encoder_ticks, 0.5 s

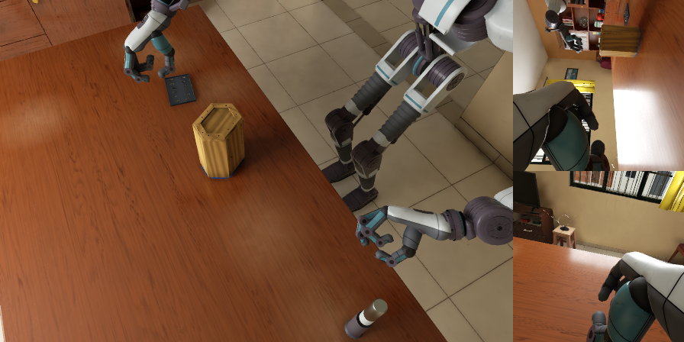R joints 118 42 -81 99 64 -67 77, 848 -80 313, 3 36 -93, 99 -15 -2, 10, tips 24 37 133, 26 79 135, 9 55 92. L joints 78 109 -77 118 39 19 -12, 590 555 211, 82 15 -55, -34 90 -26, 9, tips 24 -37 133, 26 -80 135, 9 -54 92. Torso joints 412. Base. Camera 962 710 1008, -26 -49 -83, -89 46 1
3392,2530,1127,3179,2771,1283,2921,10,24,37,133,26,79,135,9,55,92,2937,3282,1168,3391,2491,2261,1907,9,24,-37,133,26,-80,135,9,-54,92,412,0,0,2048

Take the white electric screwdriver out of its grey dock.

3392,2529,1127,3178,2771,1283,2921,10,24,37,133,26,79,135,9,55,93,2917,3264,1073,3246,2370,2504,1737,9,24,-37,133,26,-79,135,9,-54,93,412,0,0,2048
